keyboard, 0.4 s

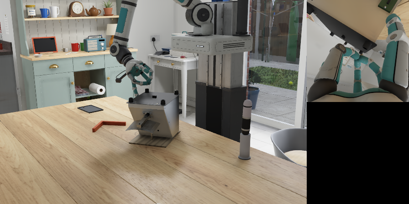R -33 338 1696, 58 58 -57, 78 -18 61, 1, tips 0 -8 133, 96 -31 142, 6 7 132, -6 6 133, -95 -31 142. Base. Camera 571, -1 24 97, 100 2 0

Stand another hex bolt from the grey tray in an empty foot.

> a2 f5 s1 k5 e3 l13 x1
